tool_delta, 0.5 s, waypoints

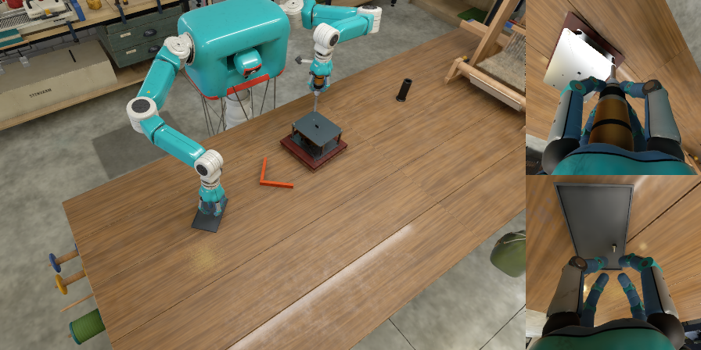R -171 1021 644, -3 99 -15, 55 -11 -83, 24, tips 0 -19 123, 19 0 123, 0 18 123, -19 0 123. L 222 841 1101, 0 100 1, -55 -1 83, 28, tips 0 21 122, 22 0 122, 0 -21 121, -19 0 121. Base. Camera 1845, 0 79 62, 100 0 0

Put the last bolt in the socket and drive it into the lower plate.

R501500501500500500501t500500500i499500500m500500501r500500500 L499501506500500500486t500479488i470500481m500531480r528500482 B500500500
